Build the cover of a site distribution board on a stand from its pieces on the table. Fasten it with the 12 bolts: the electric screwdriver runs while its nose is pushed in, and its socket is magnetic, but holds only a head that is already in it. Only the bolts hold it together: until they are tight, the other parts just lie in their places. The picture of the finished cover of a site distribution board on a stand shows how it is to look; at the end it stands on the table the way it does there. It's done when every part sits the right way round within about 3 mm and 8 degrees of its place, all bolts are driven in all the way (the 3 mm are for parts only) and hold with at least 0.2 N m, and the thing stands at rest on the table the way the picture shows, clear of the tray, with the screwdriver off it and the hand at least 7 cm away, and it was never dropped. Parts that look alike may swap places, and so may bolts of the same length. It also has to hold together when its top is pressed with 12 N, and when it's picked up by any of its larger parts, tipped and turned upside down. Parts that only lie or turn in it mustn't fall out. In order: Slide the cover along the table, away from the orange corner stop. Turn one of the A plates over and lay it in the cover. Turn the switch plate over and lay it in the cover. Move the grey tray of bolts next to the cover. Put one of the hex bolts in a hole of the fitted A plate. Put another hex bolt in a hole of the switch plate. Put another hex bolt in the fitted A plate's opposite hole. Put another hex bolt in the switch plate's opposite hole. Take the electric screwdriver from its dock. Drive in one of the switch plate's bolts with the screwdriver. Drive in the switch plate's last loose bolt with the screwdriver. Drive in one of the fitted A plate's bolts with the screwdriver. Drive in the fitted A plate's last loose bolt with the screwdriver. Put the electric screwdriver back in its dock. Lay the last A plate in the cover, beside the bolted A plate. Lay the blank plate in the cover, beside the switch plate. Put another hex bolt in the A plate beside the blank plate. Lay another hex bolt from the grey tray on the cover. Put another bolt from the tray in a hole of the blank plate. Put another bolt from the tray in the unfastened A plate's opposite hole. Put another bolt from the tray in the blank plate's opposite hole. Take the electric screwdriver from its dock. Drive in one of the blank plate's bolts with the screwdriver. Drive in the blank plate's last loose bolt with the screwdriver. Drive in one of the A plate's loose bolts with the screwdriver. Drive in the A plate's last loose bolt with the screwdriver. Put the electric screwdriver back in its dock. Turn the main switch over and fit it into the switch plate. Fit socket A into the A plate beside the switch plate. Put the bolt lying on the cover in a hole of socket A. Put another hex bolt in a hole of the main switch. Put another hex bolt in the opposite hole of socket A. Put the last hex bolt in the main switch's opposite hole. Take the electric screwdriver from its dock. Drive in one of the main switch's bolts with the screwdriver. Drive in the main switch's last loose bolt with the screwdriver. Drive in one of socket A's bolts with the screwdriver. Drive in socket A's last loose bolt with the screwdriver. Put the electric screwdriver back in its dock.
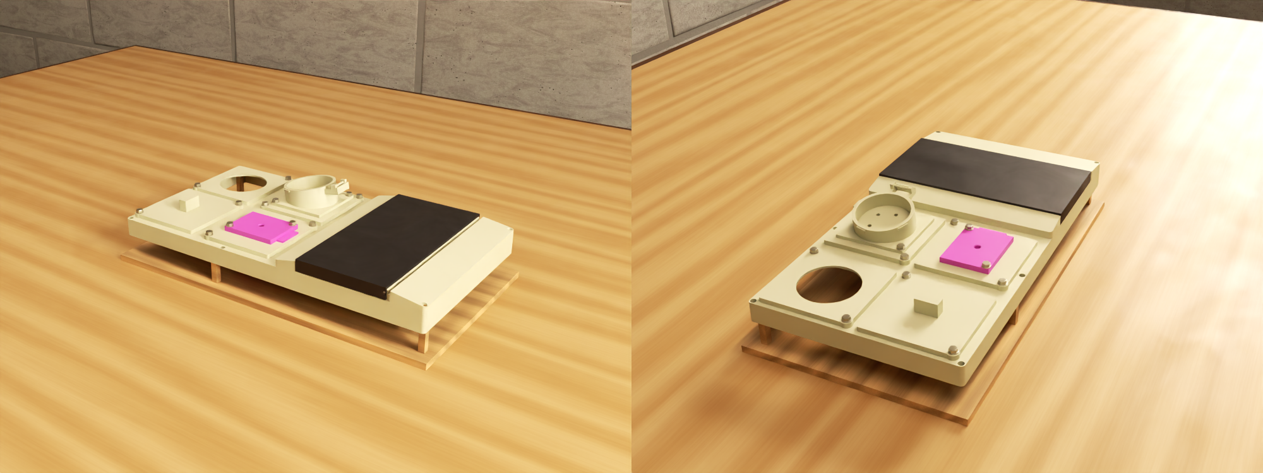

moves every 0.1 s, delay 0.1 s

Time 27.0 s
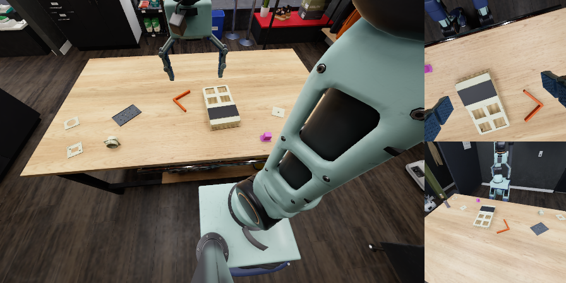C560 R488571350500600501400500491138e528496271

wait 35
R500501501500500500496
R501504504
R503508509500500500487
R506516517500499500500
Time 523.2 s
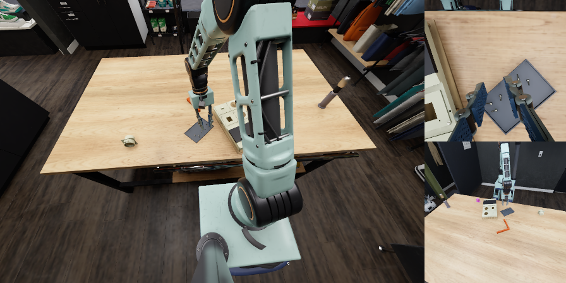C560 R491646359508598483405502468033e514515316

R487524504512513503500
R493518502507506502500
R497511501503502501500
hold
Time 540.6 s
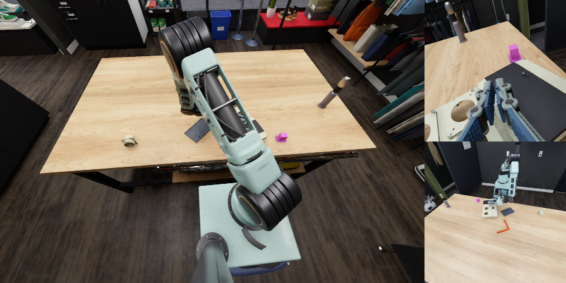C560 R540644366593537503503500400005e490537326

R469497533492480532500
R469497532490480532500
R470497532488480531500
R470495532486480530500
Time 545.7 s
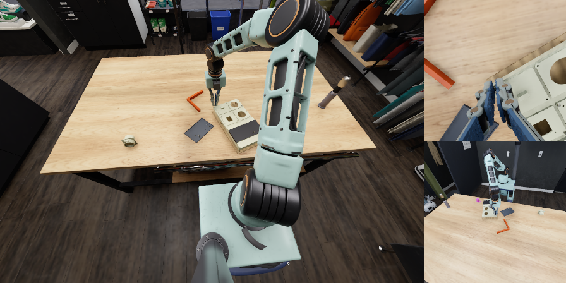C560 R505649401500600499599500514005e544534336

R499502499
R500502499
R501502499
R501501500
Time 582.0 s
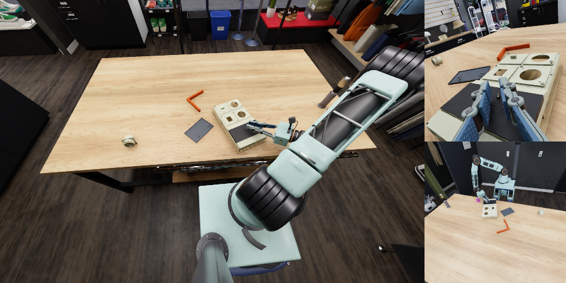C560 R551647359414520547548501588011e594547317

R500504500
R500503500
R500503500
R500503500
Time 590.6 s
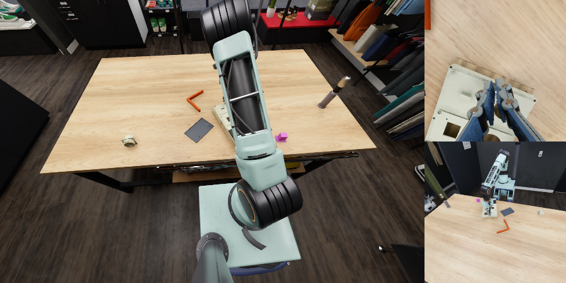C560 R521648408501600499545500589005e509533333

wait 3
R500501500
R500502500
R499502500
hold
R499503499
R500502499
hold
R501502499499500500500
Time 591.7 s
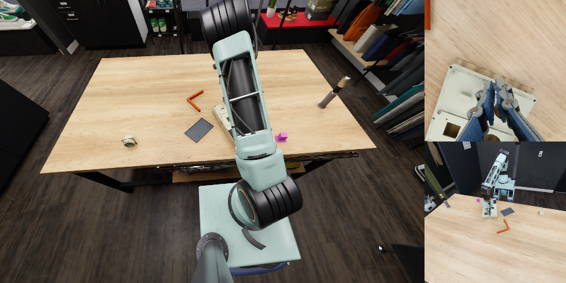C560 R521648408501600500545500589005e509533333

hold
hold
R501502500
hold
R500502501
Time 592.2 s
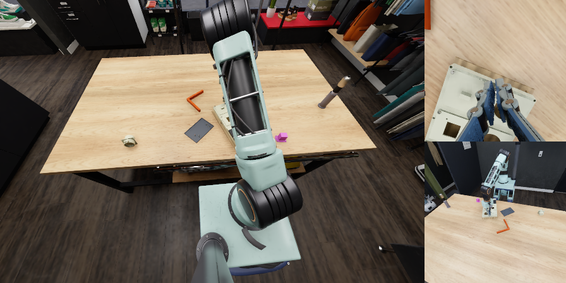C560 R521648408501600499545500589005e509533333

R500502500
hold
R500502499
hold
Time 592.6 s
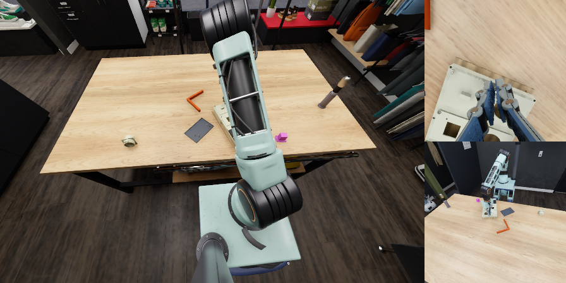C560 R521648408501600499545500589005e509534333

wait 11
R500502500
hold
R498502500
hold
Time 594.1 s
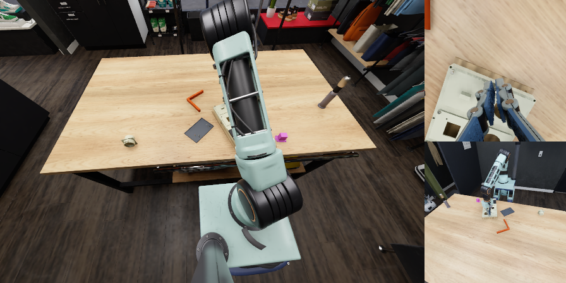C560 R521648408501600499545500589005e509534333

R498502498
R499502498
R501502497
R502502498
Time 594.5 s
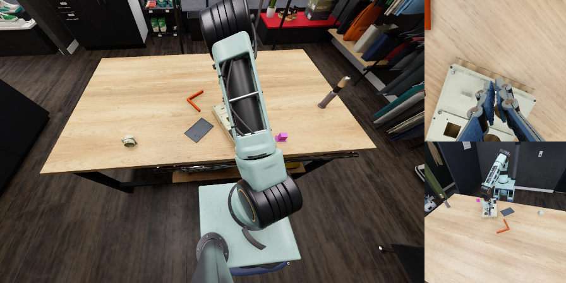C560 R521648408501600499545500589005e508533333

R503502499
R502503501
R501502502
hold
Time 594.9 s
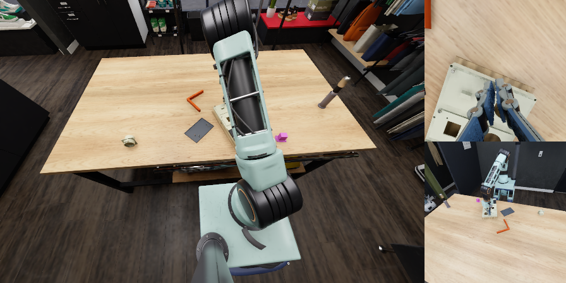C560 R522648408501600499545501589005e509533333

R499502502
R499502501
R499502499
hold
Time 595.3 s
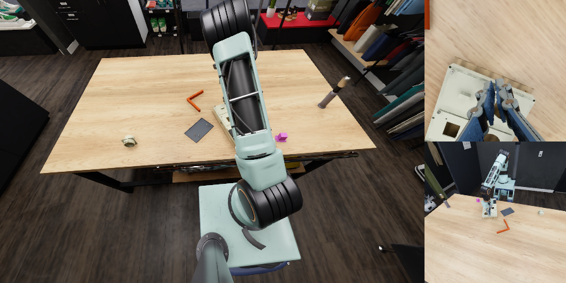C560 R521649409501600499545501589005e509534334

hold
R500501500
hold
R500502500
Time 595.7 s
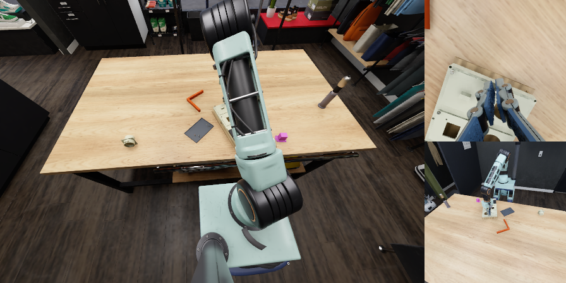C560 R521649408501600499545500589005e509534333

R500502500
hold
hold
hold
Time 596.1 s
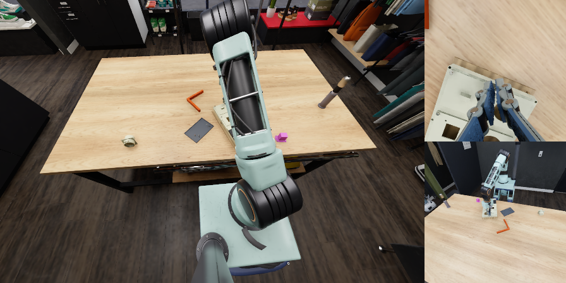C560 R521650408501600499545501589005e509534334

hold
hold
Re505499500
hold
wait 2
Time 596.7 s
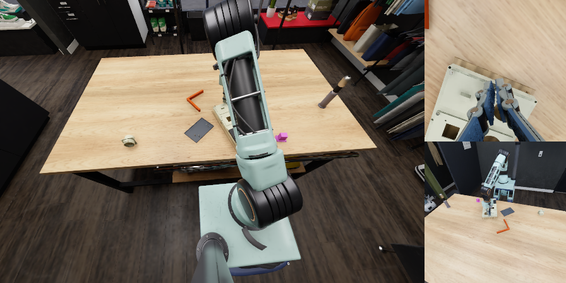C560 R521649408501600499545500589005e510533334

hold
hold
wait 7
R500499501
hold
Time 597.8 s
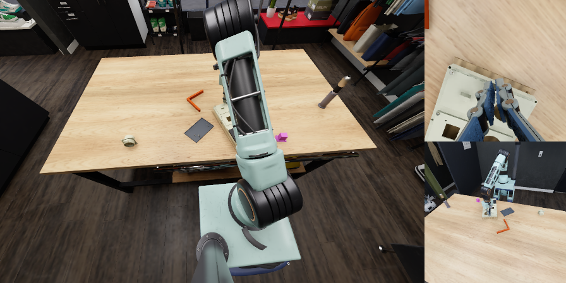C560 R521649408501600499545501589005e510533334

R500500501
hold
hold
hold
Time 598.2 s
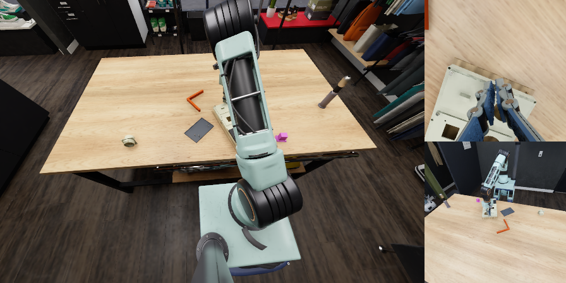C560 R521649408501600499545501589005e510534334

hold
hold
hold
R500501500
R500502500
R500502500
R500502500
R500500500
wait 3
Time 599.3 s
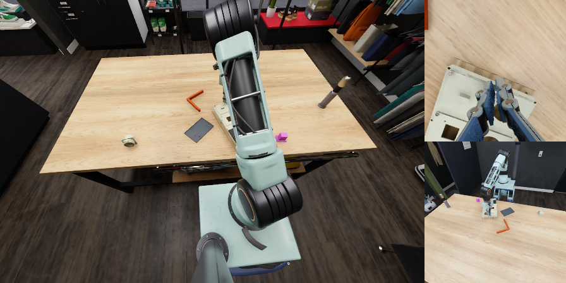C560 R521650408501600499545501589005e510534334

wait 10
R500500500500500500514
R500500500500500500505
hold
hold
hold
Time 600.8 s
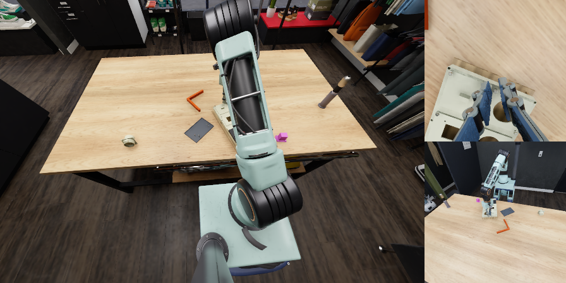C560 R521649408501600499545501589016e510534334

hold
R500498500500500500508
R500493500
R500489500500500500514
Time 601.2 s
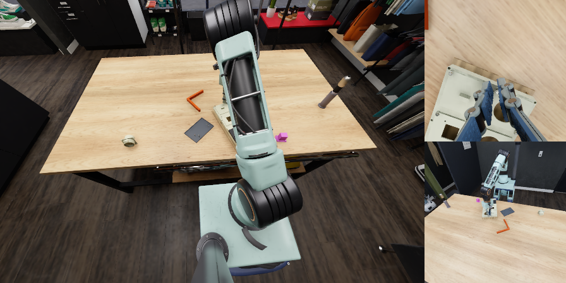C560 R521649408501600499545501589012e510534334

R500488500
R500490500
hold
hold
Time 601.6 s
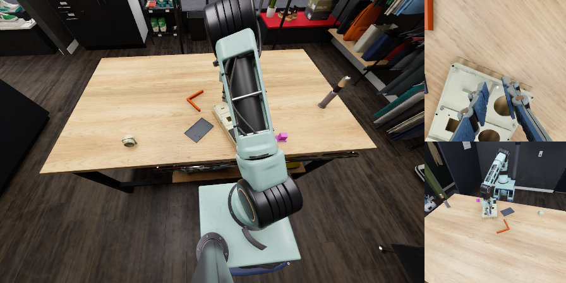C560 R521645408501600499545501589026e510531332

R500500500
hold
hold
hold
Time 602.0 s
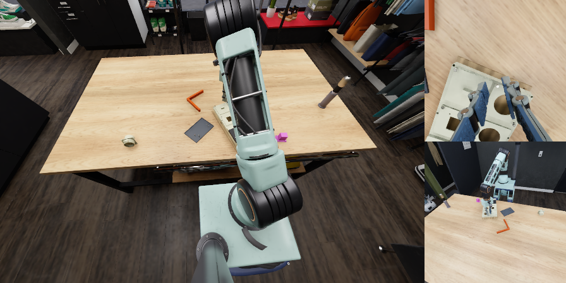C560 R521644408501600499545501589026e510531332

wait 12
R500499499500499500500
R499497498500498500500
R495495495500492500500
R490496490500484500504
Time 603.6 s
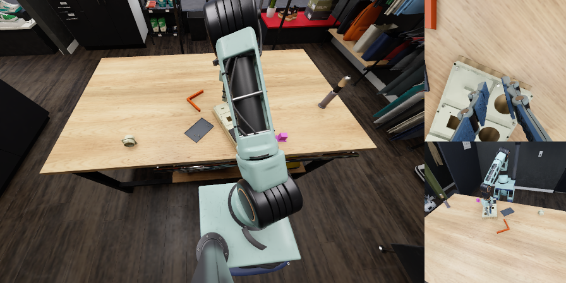C560 R521643408501600499542501591026e510531332

R485498484500475500500
R481499478500469500500
R480499476500466500500
R480498476499465500500
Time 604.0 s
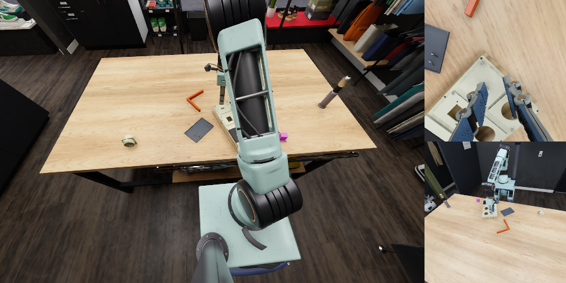C560 R514642400501600500504500600030e510525327

R480498476499465500500
R480499476499466500500
R479499475500465500500
R480499476500465500504
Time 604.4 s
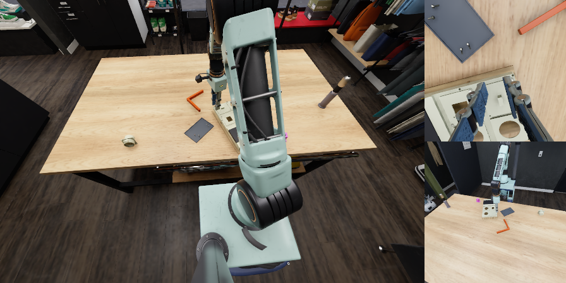C560 R505642390501600500453501588030e511519320

R479499476499465500500
R479499477499465500500
R479499476499465500497
R480500476499466500500
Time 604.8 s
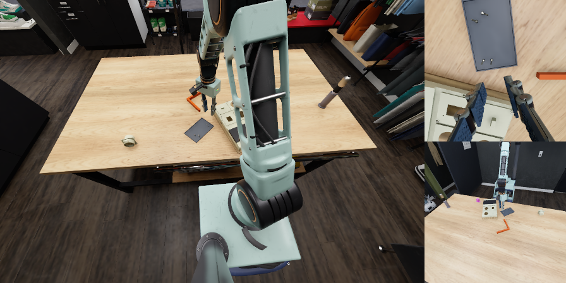C560 R497642381501600501417501556034e512514314

R479502476499465501500
R478503477500466501500
R478507477500465500500
R479513476499465500500
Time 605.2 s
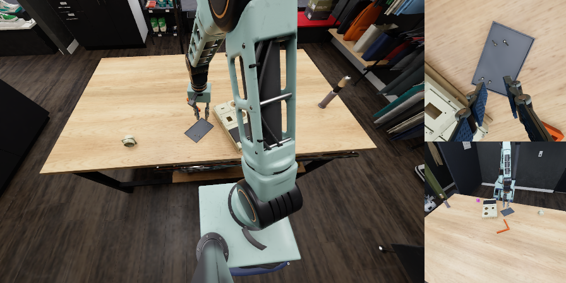C560 R486642369500600501400500500031e512511311

R481518477499467500500
R482522478500469500500
R485523483500475500500
R489522487500482500500
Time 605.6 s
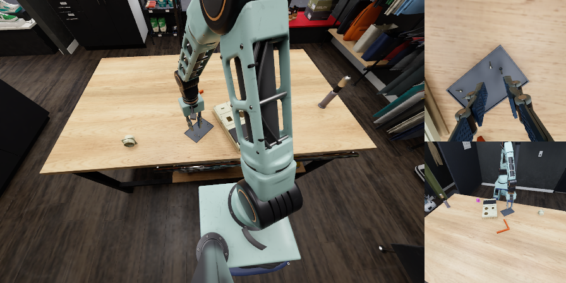C560 R478651359501600501412501453031e510512312

R494517493500490500500
R498510498
R500505501
hold
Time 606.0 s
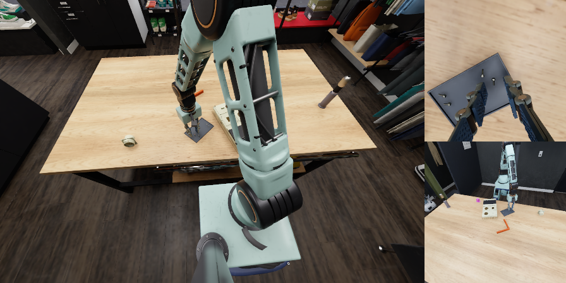C560 R476657356501600501419501442031e508516315

hold
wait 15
R500500500500500500490
R500501500
R501503500499502500484
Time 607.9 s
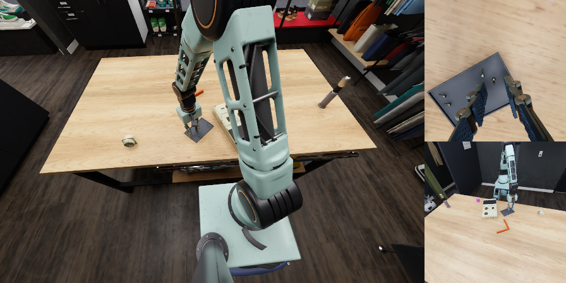C560 R476657357500600501418501442027e508516315

R501504501499503501500
R500504501500503501500
R500504499500502500500
R500504499
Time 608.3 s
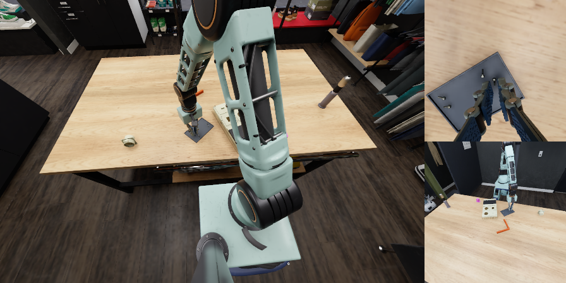C560 R476659357500600500416500445011e507517316

R500504500
R500503500
R500503500
R500503501
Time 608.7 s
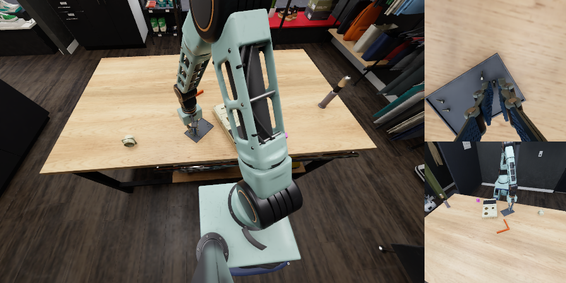C560 R476660357500600500416500446011e507518317

R500503501
R500503500
R500500500
hold
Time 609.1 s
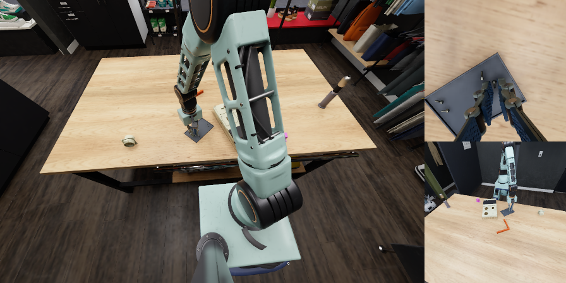C560 R476661357500600500416500446011e506518318

hold
hold
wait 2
R500500500500500500496
hold
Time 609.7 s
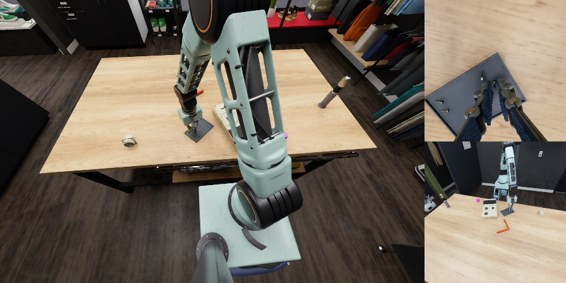C560 R476661357500600500416500446011e507518318

hold
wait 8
R500498500
R500496500
R502488501
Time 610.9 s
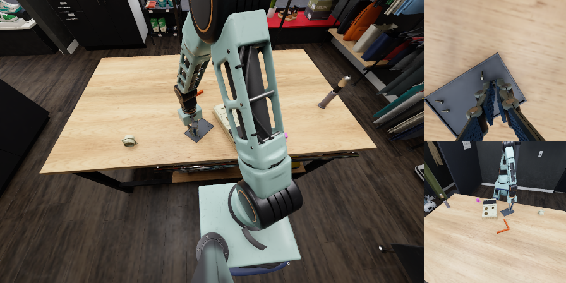C560 R476661357500600500416500446007e507518317

R507479501500498500500
R514472500500496500500
R520468501500494500500
R525468502500493500500
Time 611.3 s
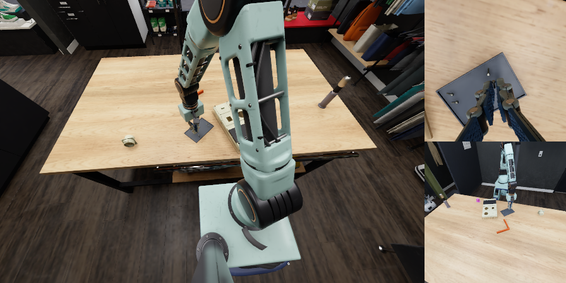C560 R478654357500600500417500444007e511513313

R530469502500491500500
R534474502500490500500
R536483502499490499500
R540491502499489499500
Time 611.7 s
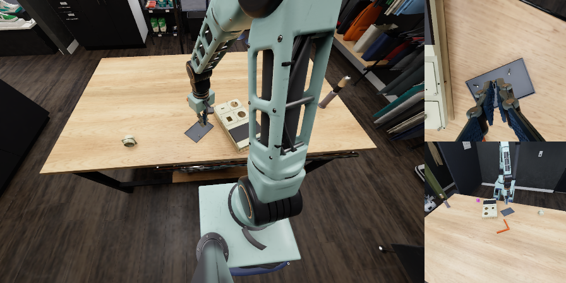C560 R491639358499600501426500433007e522505304

R543496501500488500500
R543499500500488500500
R542501502500487499500
R541502503500488499500
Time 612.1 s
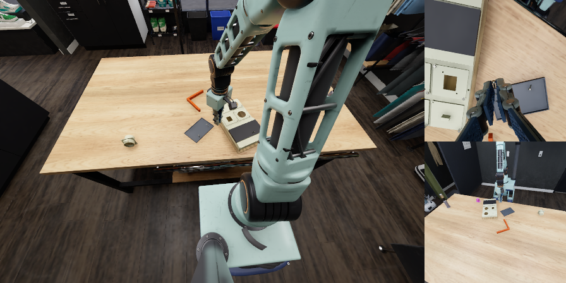C560 R510637358499600501439500421007e530503300

R541503504500488499500
R541507504500488499500
R539513503500489500500
R538515502500490500500
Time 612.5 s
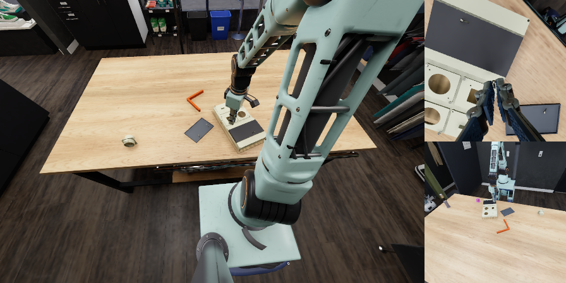C560 R528638360499600501455500411007e537503301

R536513502500490499500
R530511501500491499500
R522510501500494499500
R512507501500497499500
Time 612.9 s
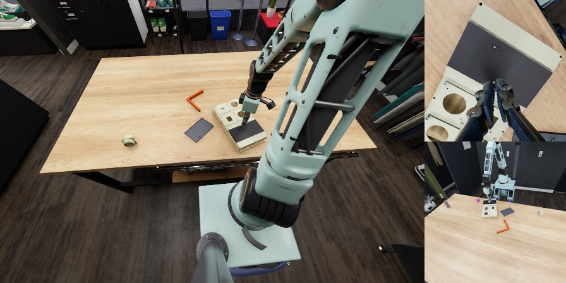C560 R543644360499600500468500405007e544506305

R505504501
R501502500
hold
hold
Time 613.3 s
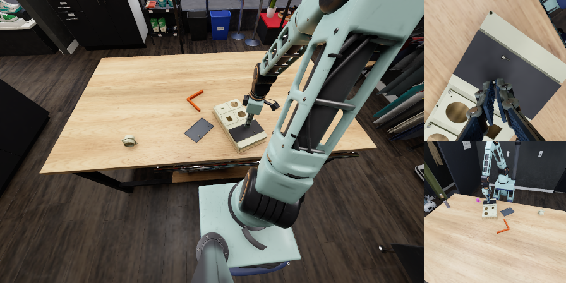C560 R546647361499600500471500404007e546507306

hold
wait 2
R499501500
R499503499
R499503499
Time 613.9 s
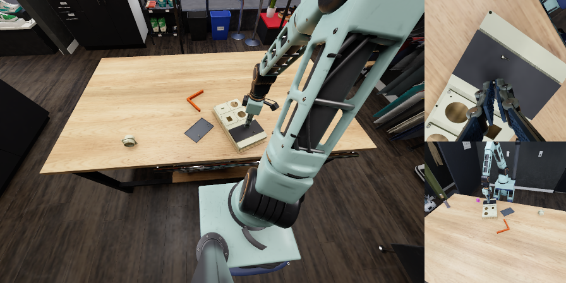C560 R546647361500600500471500404007e546507306

R500503500
R500503500
hold
R500500500
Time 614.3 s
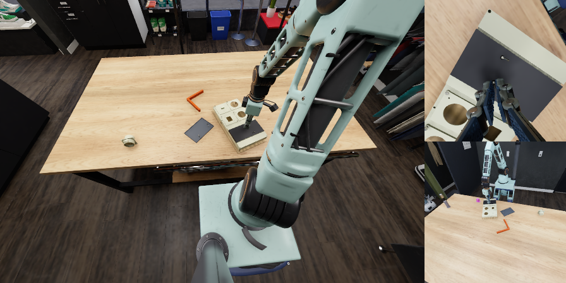C560 R546648361500600500471500404007e546508307

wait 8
R500500500500500500505
hold
hold
hold
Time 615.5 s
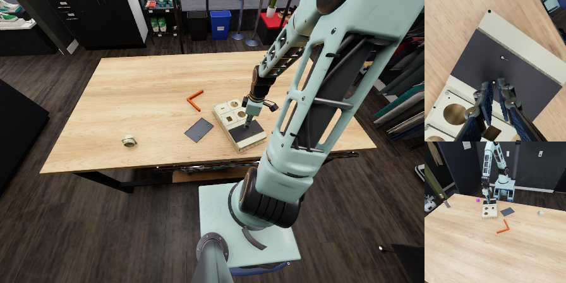C560 R546648361500600500471500404012e546508307

hold
R501498500
R502496500500502500500
R506493499500509500500
R511492498500517500503
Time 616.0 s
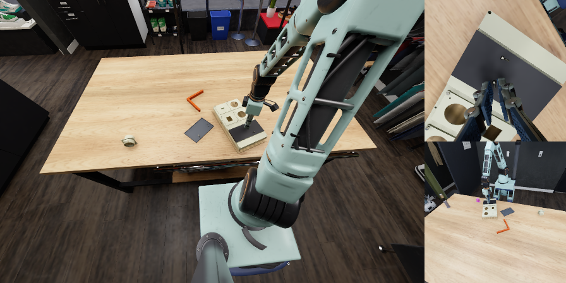C560 R546648360500600500471500404012e546507307

R516493497501526500503
R520495496500533500500
R522496495500536500496
R523497495500537500500
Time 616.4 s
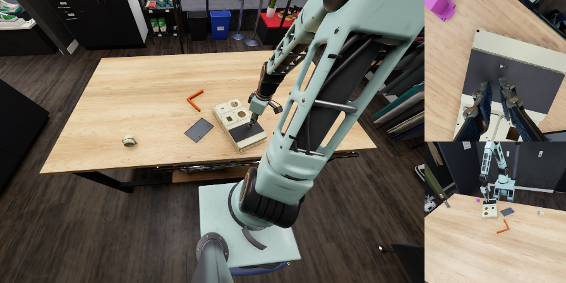C560 R553644359500600501437500422015e545506304

R522497494500536500500
R522497494500536500505
R523497493500537500500
R522498493500536500508
